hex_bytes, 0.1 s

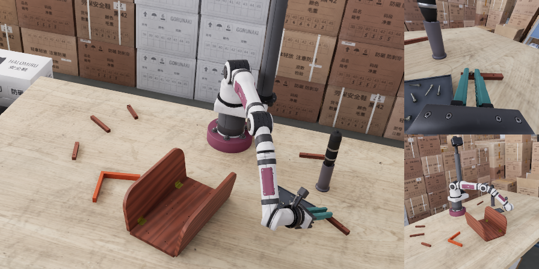R 470 1167 1216, 80 34 49, 53 -2 -85, 13. Camera 1195, 4 59 81, 100 -7 0

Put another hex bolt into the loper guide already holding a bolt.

80C8007FC800800800BCC
